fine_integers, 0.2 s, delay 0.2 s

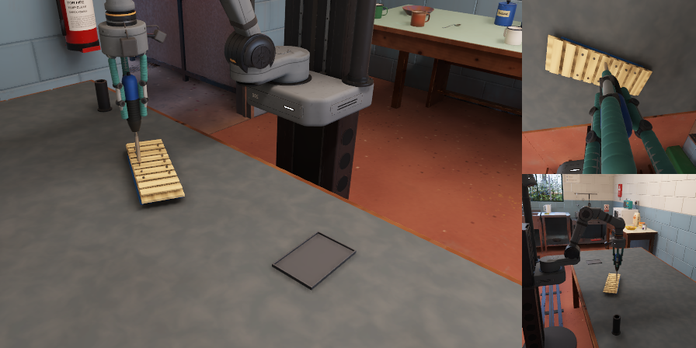R 537 -50 182, 0 0 -100, 62 -79 0, 34. Base. Camera 1081 915 612, -62 -61 -49, -71 71 1
53713,-5030,18235,-29680,-10268,21,3450,0,0,0

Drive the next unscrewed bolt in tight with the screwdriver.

53660,-5110,17779,-29683,-10268,16,2031,0,-1,0
